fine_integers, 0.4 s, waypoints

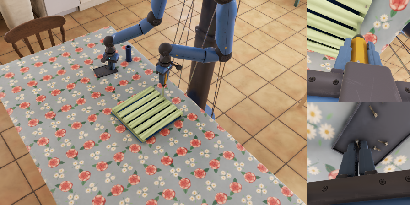R 396 -351 15, -1 -2 -100, 61 -79 1, 10. L 288 80 178, 0 0 -100, -95 -30 0, 29. Base. Camera 1132 1090 1414, -41 -54 -74, -81 59 2
39617,-35072,1536,29601,10072,-319,968,28850,8038,17776,-25340,18530,73,2864,0,0,0

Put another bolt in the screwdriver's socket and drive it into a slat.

39606,-35097,1324,29614,10066,-483,0,28884,8047,17409,-25271,18507,64,31,-24,-2,6
